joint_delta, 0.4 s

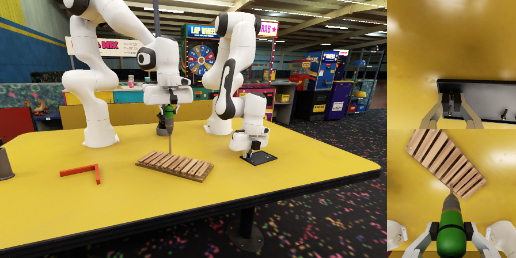R joints 27 -7 19 144 5 44 42, 372 -33 226, -2 0 -100, 1 -100 0, 36. L joints 7 21 4 152 30 6 -9, 460 310 19, 2 -8 -100, -17 98 -8, 6. Camera 1155 -174 401, -91 29 -30, 30 95 1

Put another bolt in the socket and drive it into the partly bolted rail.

R500498500500500501500464 L631505379499430512588499
